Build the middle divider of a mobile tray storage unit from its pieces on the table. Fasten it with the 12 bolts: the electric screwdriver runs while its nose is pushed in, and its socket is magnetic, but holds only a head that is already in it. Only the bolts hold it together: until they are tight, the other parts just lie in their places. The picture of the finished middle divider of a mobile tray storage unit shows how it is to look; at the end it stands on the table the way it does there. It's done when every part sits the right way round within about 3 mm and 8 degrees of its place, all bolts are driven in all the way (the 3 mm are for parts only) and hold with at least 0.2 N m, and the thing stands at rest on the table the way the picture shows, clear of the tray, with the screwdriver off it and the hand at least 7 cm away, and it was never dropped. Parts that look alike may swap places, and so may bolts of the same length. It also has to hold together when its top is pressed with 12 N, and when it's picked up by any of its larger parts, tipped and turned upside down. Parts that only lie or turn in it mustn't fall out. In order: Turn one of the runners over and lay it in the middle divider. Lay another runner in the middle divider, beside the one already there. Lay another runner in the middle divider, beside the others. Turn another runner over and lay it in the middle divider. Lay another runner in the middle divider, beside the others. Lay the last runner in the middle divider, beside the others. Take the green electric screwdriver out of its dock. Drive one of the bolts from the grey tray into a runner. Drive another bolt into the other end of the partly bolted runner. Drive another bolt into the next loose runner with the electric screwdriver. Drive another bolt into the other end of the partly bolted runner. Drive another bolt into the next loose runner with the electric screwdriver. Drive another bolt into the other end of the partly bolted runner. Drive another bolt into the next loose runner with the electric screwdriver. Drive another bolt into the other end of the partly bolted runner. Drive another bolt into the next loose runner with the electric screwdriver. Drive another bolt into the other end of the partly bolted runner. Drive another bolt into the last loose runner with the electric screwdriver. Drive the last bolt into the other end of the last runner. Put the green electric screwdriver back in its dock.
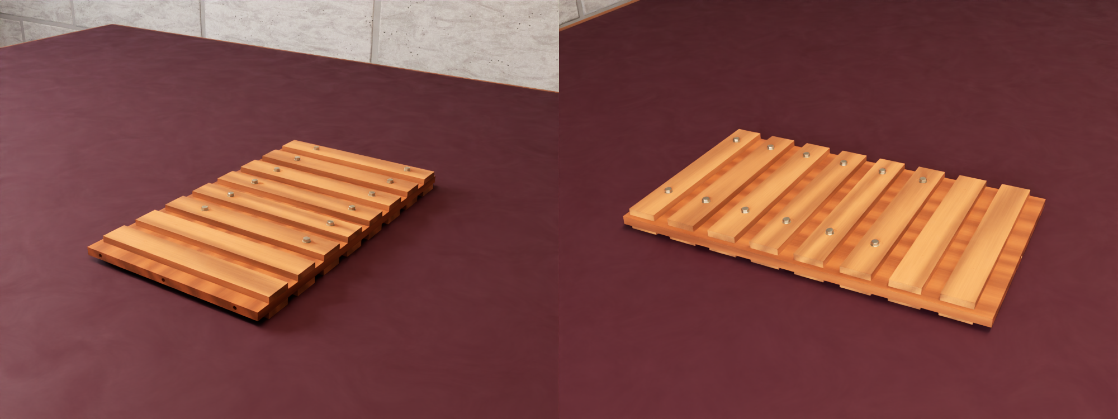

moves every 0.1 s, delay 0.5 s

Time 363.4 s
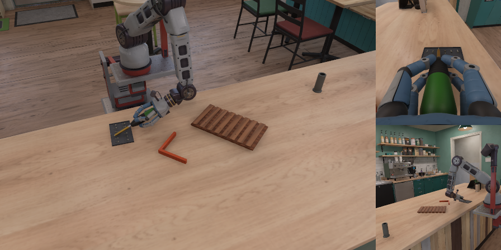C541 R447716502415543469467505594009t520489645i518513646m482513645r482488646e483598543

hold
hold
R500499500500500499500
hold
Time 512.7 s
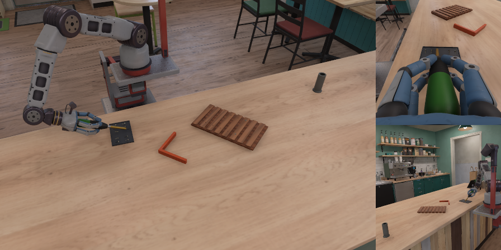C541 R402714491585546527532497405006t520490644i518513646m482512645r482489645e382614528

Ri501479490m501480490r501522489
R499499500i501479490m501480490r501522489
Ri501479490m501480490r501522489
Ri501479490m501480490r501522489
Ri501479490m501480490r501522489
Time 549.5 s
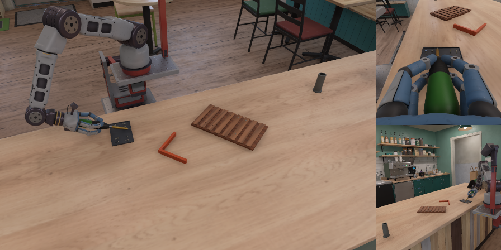C541 R404716493586544525529498404006t521490645i518513646m482512645r482489645e381615528

R489499497i501479490m501480490r501521489
R491500497i501479490m501480490r501521489
Ri501480490m501480490r501521489
Ri501480490m501480490r501521489
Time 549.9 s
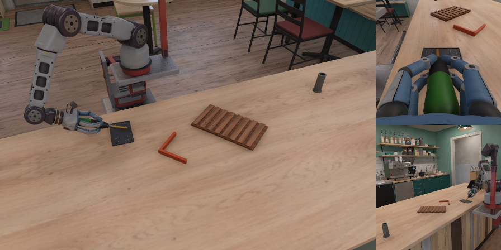C541 R403714493586545525529498404006t521490645i518513646m482512645r482489645e381614529

R500499500i501480490m501480490r501521489
Ri501480490m501480490r501521489
Ri501480490m501480490r501521489
Ri501480490m501480490r501521489
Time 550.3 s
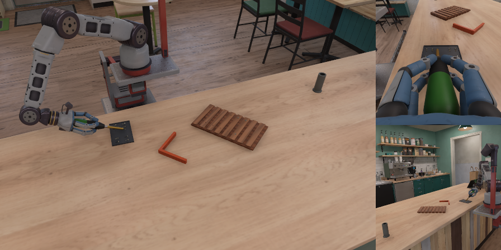C541 R399714492586545525529498404006t521490645i518513646m482512645r482489645e379615529

Ri501480490m501480490r501521489
Ri501480491m501480490r501521489
Ri501480491m501480490r501521489
Rt497513494i501480491m501480490r501521489
Ri501480490m501480490r501521489
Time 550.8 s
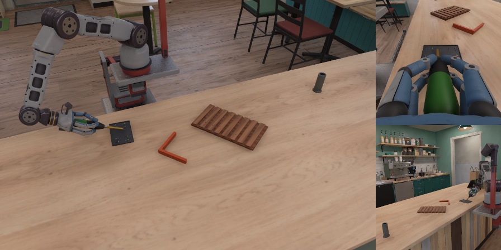C541 R399714492586545525529498404006t521490645i518513646m482512645r482489645e379616529

Ri501480490m501480490r501521489
Ri501480490m501480490r501521489
Ri501480491m501480490r501521489
Ri501480491m501480490r501521489
Ri501480491m501480490r501521489
Ri501480490m501480490r501521489
Ri501480490m501480490r501521489
Ri501480491m501480490r501521489
Ri501480491m501480490r501521489
Ri501480491m501480490r501521489
Ri501480491m501480490r501521489
R499497500i501480491m501480490r501521489
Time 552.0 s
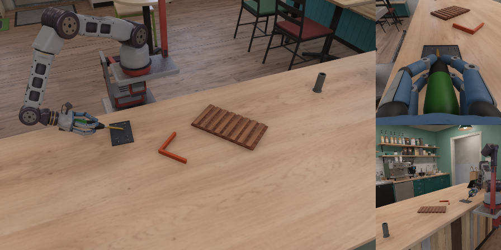C541 R399714492586545525529498404006t520490645i518513646m482512645r482489645e379616529

R498494499i501480491m501480490r501521489
R500490499i501480491m501480490r501521489
R505487499498499501500i501480491m501480490r501521489
R514484499496498502500i501480491m501480490r501521489
R522482499494498502500i501480491m501480490r501521489
R532481499492497504500i501480491m501480490r501521489
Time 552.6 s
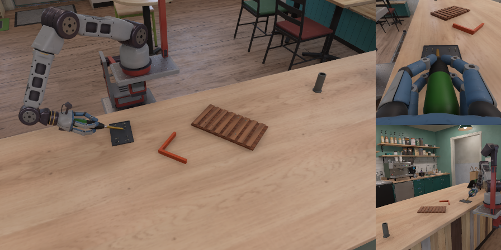C541 R399714492586545525529498404006t520490645i518513646m482512645r482489645e379615529

R539480499490495505500i501480491m501480490r501521489
R546480499489494506500i501480491m501480490r501521489
R548481499487493506500i501480491m501480490r501521489
R550481500486492507500i501480491m501480490r501521489
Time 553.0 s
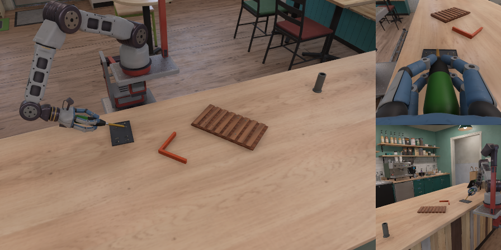C541 R403708491585547525531495405006t520490645i518513646m482512645r482489645e382611530

R551482500486492508500i501480491m501480490r501521489
R551483500486491508500i501480491m501480490r501521489
R550484500486490508500i501480491m501480490r501521489
R550485500486489508500i501480491m501480490r501521489
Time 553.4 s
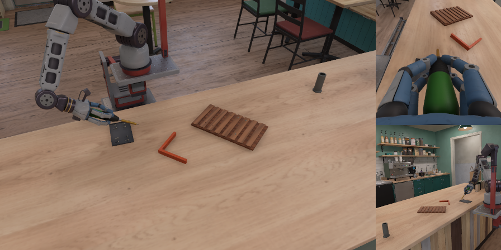C541 R420701491579557523538484409006t520490645i518513646m482512645r482489645e394597533

R550486500486489509500i501480491m501480490r501521489
R549487500487489509500i501480491m501480490r501521489
R549487501488488509500i501480491m501480490r501521489
R550489501488488509500t497513493i501480491m501480490r501521489
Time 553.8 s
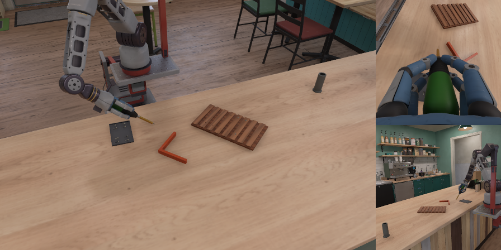C541 R442694491569570520552471420006t520490645i518513646m482512645r482489645e412583541

R550489502489488509500i501480491m501480490r501521489
R550490502490487509500i501480491m501480490r501521489
R550490502490487509500i501480491m501480490r501521489
R552492502490487509500i501480491m501480490r501521489
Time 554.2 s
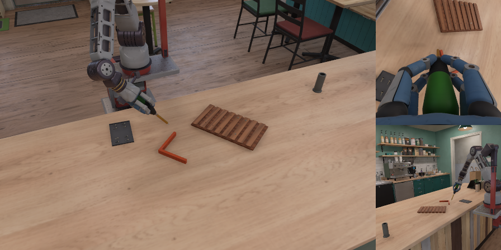C541 R463689491556581515568464436006t520490645i518513646m482512645r482489645e427575550

R553493502491486510500i501480491m501480490r501521489
R554495502492486510500i501480491m501480490r501521489
R554496502492487509500i501480491m501480490r501521489
R554497502493487509500i501480491m501480490r501521489
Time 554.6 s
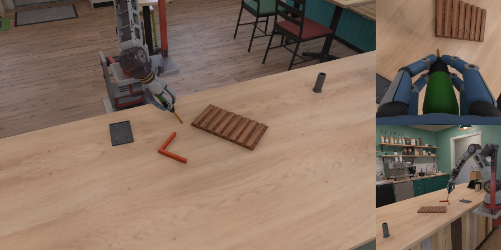C541 R484686492542590511583466456006t520490645i518513646m482512645r482489645e440571557

R554498502494487509500i501480491m501480490r501521489
R553499501495488508500i501480491m501480490r501521490
R550501501495489508500i501480491m501480490r501521490
R544503501496491507500i501480491m501480490r501521490
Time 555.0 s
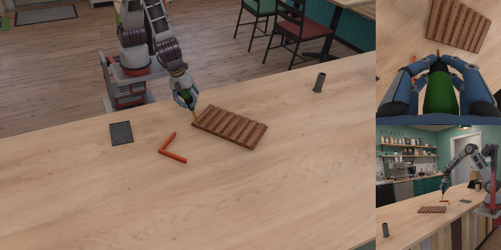C541 R506684493527596506594475478006t520490645i518513646m482512645r482489645e453571560

R538505501497493505500i501480491m501480490r501521490
R528506500498495503500i501480491m501480490r501521490
R520506500499496502500i501480491m501480490r501521490
R513505500i501480491m501480490r501521490
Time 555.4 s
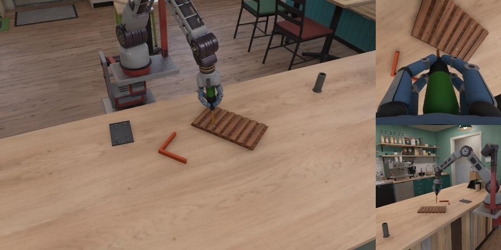C541 R528683494513599501599487498006t520490645i518513646m482512645r482489645e467577559

R509506501500498501500i501480491m501480490r501521490
R505503500i501480491m501480490r501521490
Ri501480491m501480490r501521490
Ri501480491m501480490r501521490
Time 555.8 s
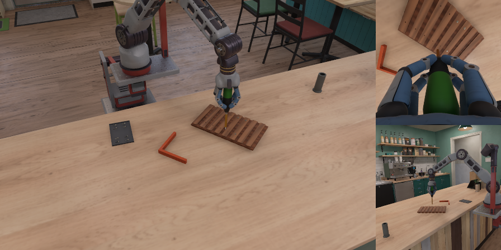C541 R543686494506600498600495508006t520490645i518513646m482512645r482489645e479584557

Ri501480491m501480490r501521490
Ri501480491m501480490r501521490
Ri501480491m501480490r501521490
Ri501480491m501480490r501521490
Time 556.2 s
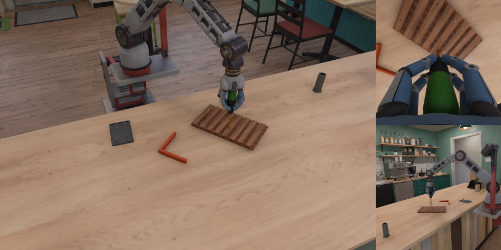C541 R546688494504600498599496510006t520490645i518513646m482512645r482489645e483587556

Ri501480491m501480490r501521490
Ri501480491m501480490r501521490
R499499502i501480491m501480490r501521490
R499500504i501480491m501480490r501521490
R498501505i501480491m501480490r501521490
R498501504i501480491m501480490r501521490
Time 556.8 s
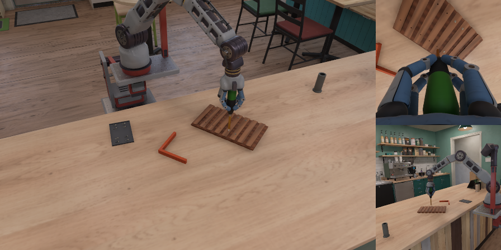C541 R546688494505600498599496510006t520490645i518513646m482512645r482489645e483587556

R499501503i501480491m501480490r501521490
R499502502i501480491m501480490r501521490
R499502501i501480491m501480490r501521490
R500502500i501480491m501480490r501521490
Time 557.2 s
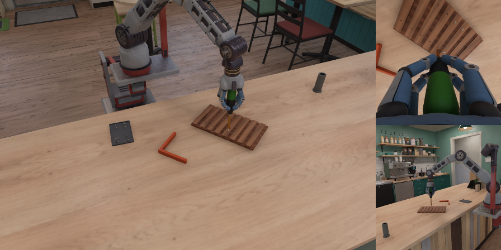C541 R546688495505600498599496510006t520490645i518513646m482512645r482489645e482587556

R500502500i501480491m501480490r501521490
R500502500i501480491m501480490r501521490
R500501500i501480491m501480490r501521490
R500501500i501480491m501480490r501521490
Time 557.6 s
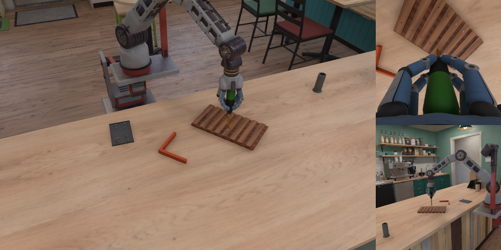C541 R545690496505600498599496510006t520490645i518513646m482512645r482489645e482586557

R500501500i501480491m501480490r501521490
R500502500i501480491m501480490r501521490
R500502500i501480491m501480490r501521490
R500502500i501480491m501480490r501521490
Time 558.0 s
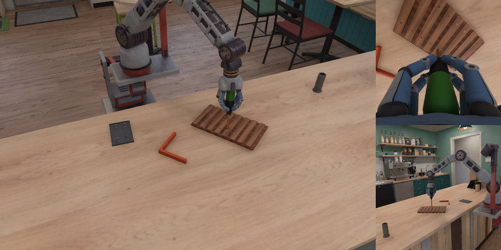C541 R545691496504600498599496510006t520490645i518513646m482512645r482489645e482586557

R500501500i501480491m501480490r501521490
R500501500i501480491m501480490r501521490
R500499500i501480491m501480490r501521490
Ri501480491m501480490r501521490
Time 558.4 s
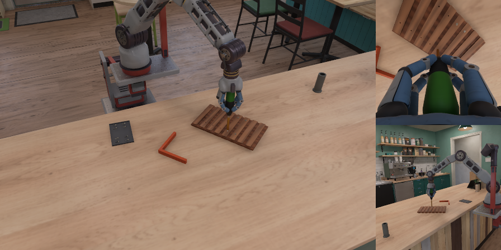C541 R545692496504600498599496510006t520490645i518513646m482512645r482489645e483587556

Ri501480491m501480490r501521490
Ri501480491m501480490r501521490
Ri501480491m501480490r501521490
Ri501480491m501480490r501521490
Ri501480491m501480490r501521490
R499500500i501480491m501480490r501521490
R499502500i501480491m501480490r501521490
R500503500i501480491m501480490r501521490
R500504500i501480491m501480490r501521490
R500504500i501480491m501480490r501521490
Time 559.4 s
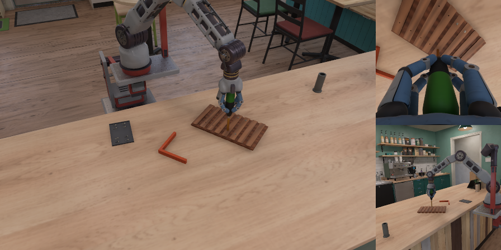C541 R545693496505600498599496510006t520490645i518513646m482512645r482489645e483587556

Ri501480491m501480490r501521490
R500504500i501480491m501480490r501521490
Ri501480491m501480490r501521490
Ri501480491m501480490r501521490
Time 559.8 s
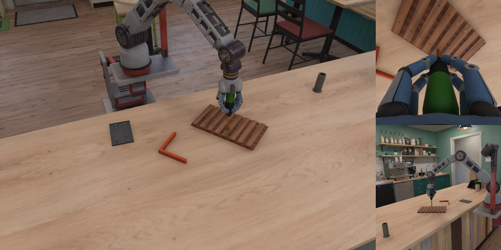C541 R545693496505600498599495510006t520490645i518513646m482512645r482489645e483587556

R499504500i501480491m501480490r501521490
Ri501480491m501480490r501521490
Ri501480491m501480490r501521490
R500504501i501480491m501480490r501521490
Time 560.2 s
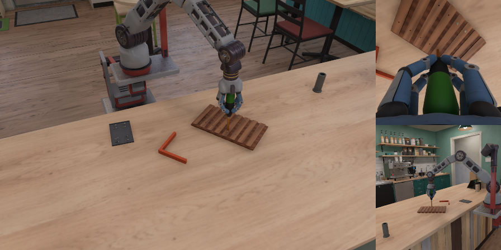C541 R545694496505600498599495510006t520490645i518513646m482512645r482489645e483587556

Ri501480491m501480490r501521490
Ri501480491m501480490r501521490
R499504500i501480491m501480490r501521490
R500505500i501480491m501480490r501521490
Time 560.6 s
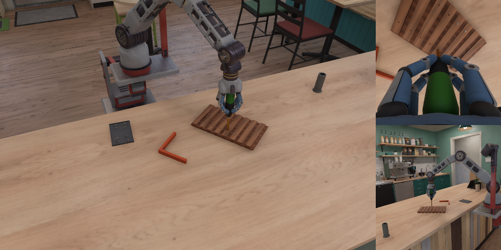C541 R545694496505600498599495510006t520490645i518513646m482512645r482489645e483587556

Ri501480491m501480490r501521490
Ri501480491m501480490r501521490
Ri501480491m501480490r501521490
Ri501480491m501480490r501521490
